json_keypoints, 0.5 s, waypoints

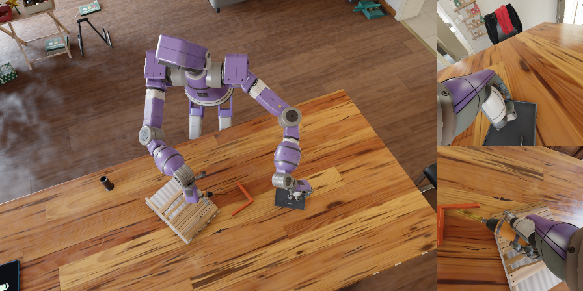R 537 37 870, -55 7 -83, 83 8 -55, 0, tips 66 96 79, 21 31 75, 5 28 62, -11 27 54. L 484 541 779, 18 11 -98, 50 -87 0, 1, tips 18 -35 106, 19 -59 108, 7 -43 74, -10 -40 66. Base. Camera 1214 323 2397, -52 -12 -84, -12 99 -7
{"right": {"points": [603.6, 29.2, 970.0, 528.7, 36.3, 875.9, 545.4, 38.0, 864.9], "thumb": [65.9, 95.6, 78.6], "index": [21.3, 31.2, 74.9], "middle": [5.2, 28.1, 61.9], "ring": [-11.3, 27.1, 53.6]}, "left": {"points": [462.6, 528.5, 896.3, 488.7, 532.3, 778.8, 478.4, 550.1, 778.9], "thumb": [17.6, -35.5, 106.1], "index": [18.6, -58.8, 107.8], "middle": [6.7, -43.3, 74.1], "ring": [-10.0, -40.5, 65.8]}, "base": [0.0, 0.0, 0.000]}

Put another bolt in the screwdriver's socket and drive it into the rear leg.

{"right": {"points": [603.8, 28.5, 970.8, 529.3, 35.8, 876.5, 545.9, 37.5, 865.6], "thumb": [64.4, 95.5, 79.9], "index": [21.7, 32.1, 70.4], "middle": [5.7, 30.2, 59.1], "ring": [-11.5, 29.7, 50.2]}, "left": {"points": [462.7, 528.7, 896.9, 489.1, 532.1, 779.4, 478.3, 550.9, 779.5], "thumb": [17.6, -34.8, 105.9], "index": [18.1, -57.8, 107.8], "middle": [6.6, -43.6, 73.7], "ring": [-9.9, -40.5, 65.9]}, "base": [35.1, -76.9, 0.070]}
